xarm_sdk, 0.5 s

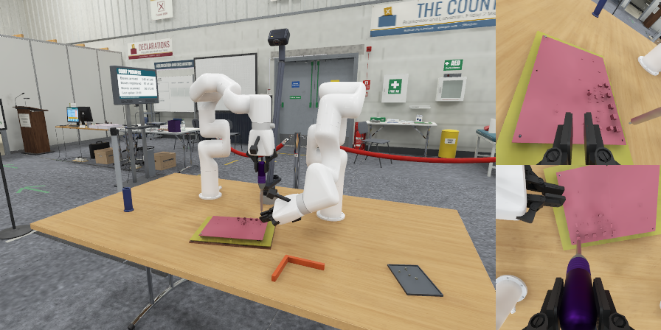R 298 90 266, 1 1 -100, 10 -99 -1, 31. L 398 156 98, -1 -89 -46, -88 -21 43, 12. Camera 1371 569 547, -87 -44 -23, -45 89 -1
right.set_servo_cartesian([298.0, 89.9, 265.8, -179.6, -0.6, 5.8])
right.set_gripper_position(300)
left.set_servo_cartesian([397.6, 155.8, 97.5, 136.8, -51.0, -40.5])
left.set_gripper_position(116)

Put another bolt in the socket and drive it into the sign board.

right.set_servo_cartesian([279.5, 103.9, 234.4, -179.1, -0.3, 5.7])
right.set_gripper_position(1)
left.set_servo_cartesian([398.7, 233.4, 113.6, 127.8, -12.5, -13.7])
left.set_gripper_position(117)
